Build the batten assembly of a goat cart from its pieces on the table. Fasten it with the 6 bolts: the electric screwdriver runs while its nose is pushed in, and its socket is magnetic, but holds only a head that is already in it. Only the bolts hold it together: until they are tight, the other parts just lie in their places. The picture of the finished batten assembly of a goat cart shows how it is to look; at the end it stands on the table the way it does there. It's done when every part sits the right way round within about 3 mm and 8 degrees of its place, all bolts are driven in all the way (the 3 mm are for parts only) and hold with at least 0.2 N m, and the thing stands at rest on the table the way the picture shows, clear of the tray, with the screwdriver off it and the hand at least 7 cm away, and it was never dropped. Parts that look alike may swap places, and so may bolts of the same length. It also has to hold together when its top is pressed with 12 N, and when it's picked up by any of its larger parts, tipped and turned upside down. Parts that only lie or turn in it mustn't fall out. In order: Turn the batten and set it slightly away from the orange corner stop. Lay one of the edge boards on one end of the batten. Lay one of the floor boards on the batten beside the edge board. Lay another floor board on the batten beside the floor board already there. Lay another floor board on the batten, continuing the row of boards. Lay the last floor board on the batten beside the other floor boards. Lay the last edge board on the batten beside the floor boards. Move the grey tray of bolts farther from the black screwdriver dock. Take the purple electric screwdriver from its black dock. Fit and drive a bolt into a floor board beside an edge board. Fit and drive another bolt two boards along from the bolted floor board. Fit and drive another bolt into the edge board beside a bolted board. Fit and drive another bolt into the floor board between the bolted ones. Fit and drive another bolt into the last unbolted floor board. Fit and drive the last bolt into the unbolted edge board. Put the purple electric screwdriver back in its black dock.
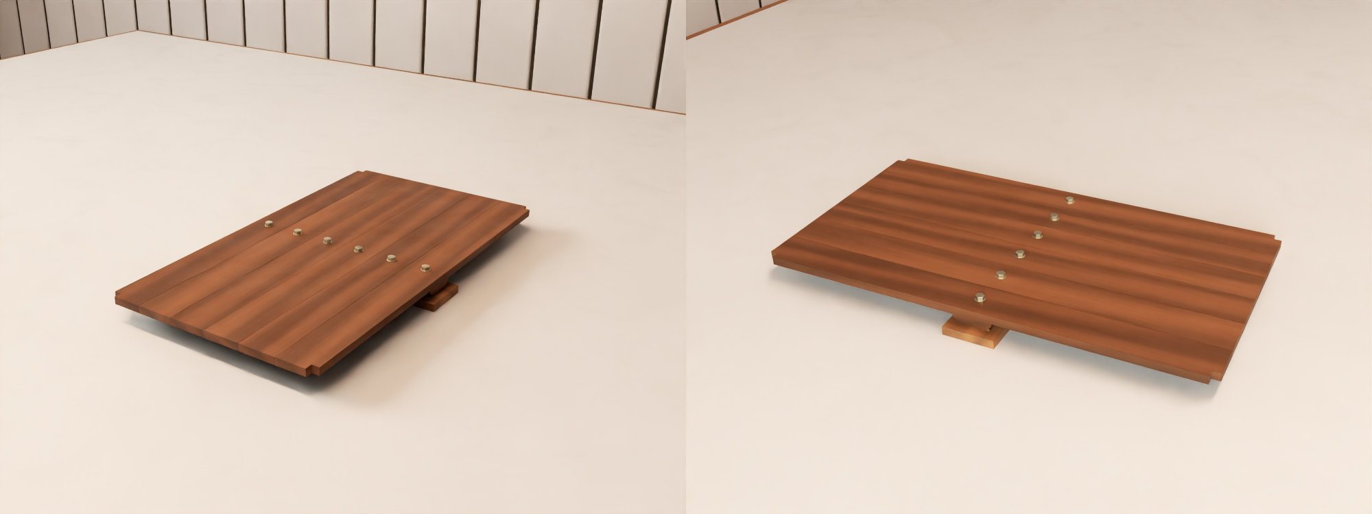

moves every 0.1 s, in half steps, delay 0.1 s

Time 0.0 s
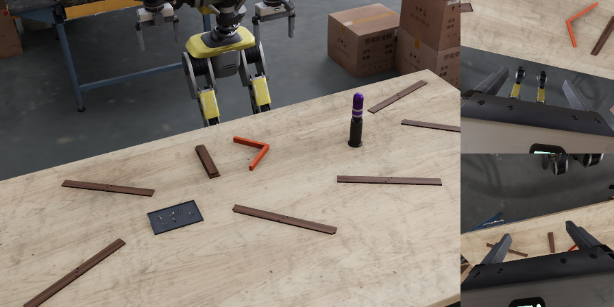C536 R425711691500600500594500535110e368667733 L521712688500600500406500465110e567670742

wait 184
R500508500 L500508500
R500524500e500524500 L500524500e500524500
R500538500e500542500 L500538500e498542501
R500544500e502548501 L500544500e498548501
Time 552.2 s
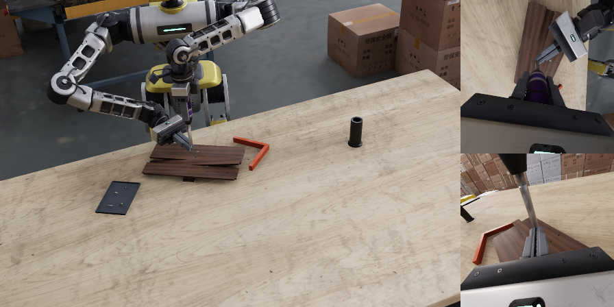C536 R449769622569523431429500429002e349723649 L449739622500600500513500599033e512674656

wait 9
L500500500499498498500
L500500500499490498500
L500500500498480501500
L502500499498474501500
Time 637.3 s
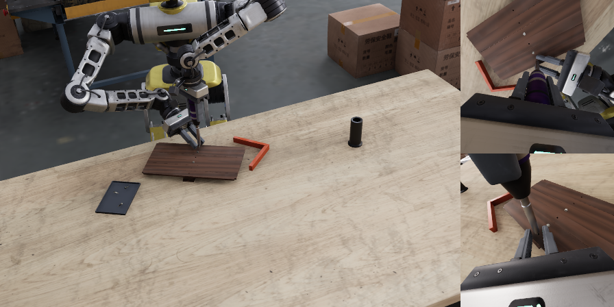C536 R454781643561549438429500429022e358731648 L453754643501600500435500576033e516669660

L501500496
L503500497
L504498501
L503498503
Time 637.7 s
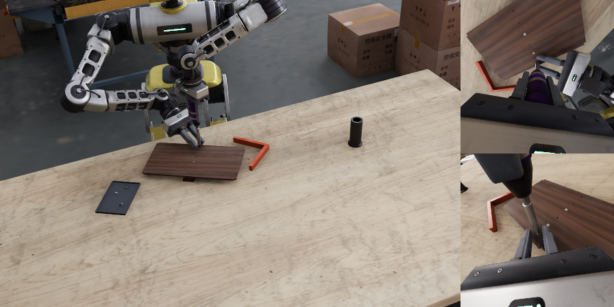C536 R454781643561549438429500429022e358731648 L454754643500600501435500576033e517669660

L499498504
hold
L496500501
hold
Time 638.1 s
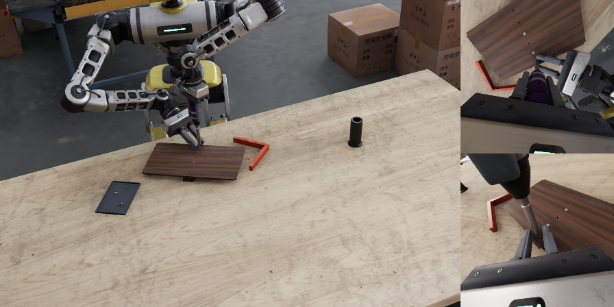C536 R454781643561549438429500429022e358731648 L453754643501600500435500576033e516669660

L498498499
L499498498
L501500498
L504500499
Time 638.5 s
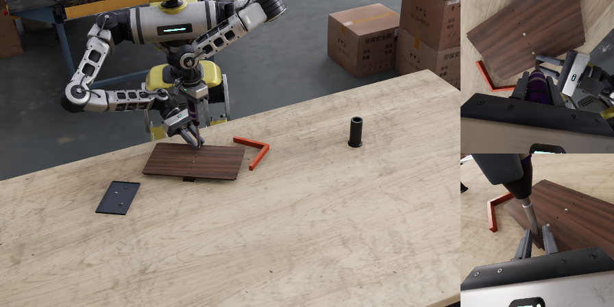C536 R454781643561549438429500429022e358731648 L453754643501600501435500576033e516669660

L504498501
hold
L498498501
hold
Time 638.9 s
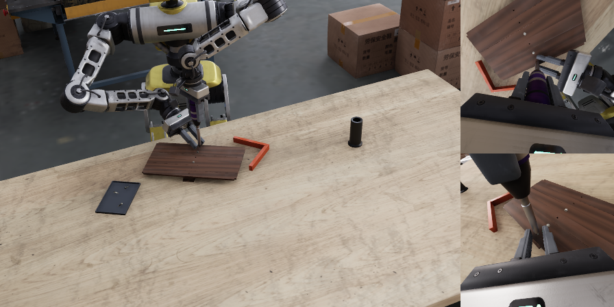C536 R454781643561549438429500429022e358731648 L453754643500600501435500576033e517669660

L498500501
hold
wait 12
L501500502
L501502502
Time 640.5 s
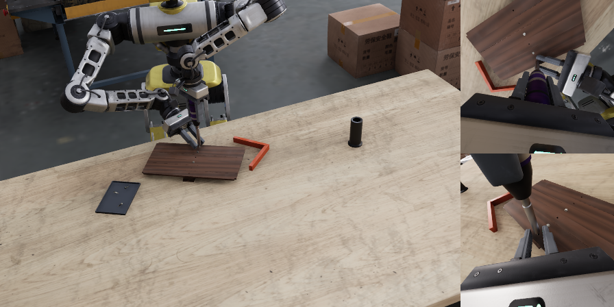C536 R454781643561549438429500429022e358731648 L453755643501600500435500576033e516670660

L500504500
L500506500
L500506500
L500504500
